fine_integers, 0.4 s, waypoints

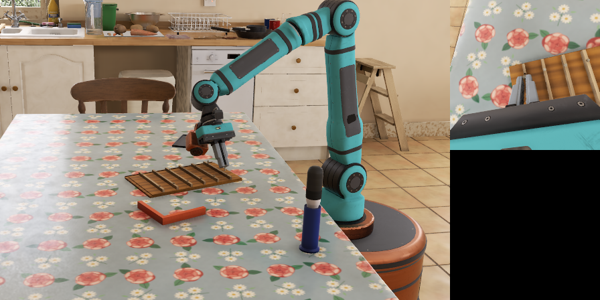R 652 -24 807, 9 54 -84, 99 -17 0, 6. Base. Camera 1828 1266 1395, -64 -70 -30, -74 67 3
65157,-2412,80653,-20667,-17393,-6125,625,0,0,0

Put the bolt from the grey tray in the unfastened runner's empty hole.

65334,-1285,80159,-20655,-17377,-6104,575,3,5,1
